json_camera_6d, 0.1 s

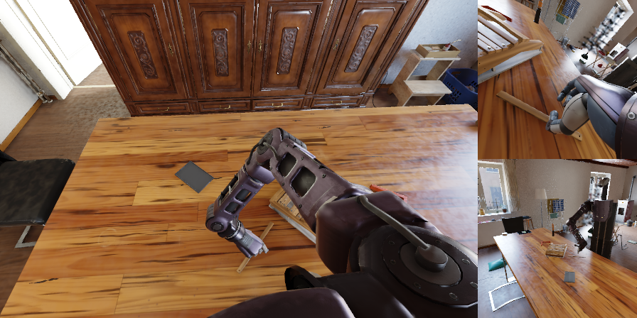R 56 280 692, 19 46 87, 77 48 -42, 12, tips 14 22 90, 14 57 92, 5 37 62, -8 34 55, -18 33 50. Base. Head -24 53. Camera 781, 0 -60 -80
{"arm": {"position": [0.056, 0.280, 0.692], "rotation": [0.614, -0.743, 0.266, 0.767, 0.482, -0.423], "gripper": 0.012, "thumb": [0.014, 0.022, 0.090], "index": [0.014, 0.057, 0.092], "middle": [0.005, 0.037, 0.062], "ring": [-0.008, 0.034, 0.055], "little": [-0.018, 0.033, 0.050]}, "base": [0.000, 0.000, 0.000], "head": [-0.419, 0.926]}

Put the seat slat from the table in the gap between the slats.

{"arm": {"position": [0.063, 0.278, 0.693], "rotation": [0.587, -0.763, 0.269, 0.785, 0.456, -0.420], "gripper": 0.012, "thumb": [0.014, 0.022, 0.090], "index": [0.014, 0.057, 0.092], "middle": [0.005, 0.037, 0.063], "ring": [-0.008, 0.034, 0.054], "little": [-0.017, 0.033, 0.049]}, "base": [0.000, 0.000, 0.000], "head": [-0.419, 0.926]}
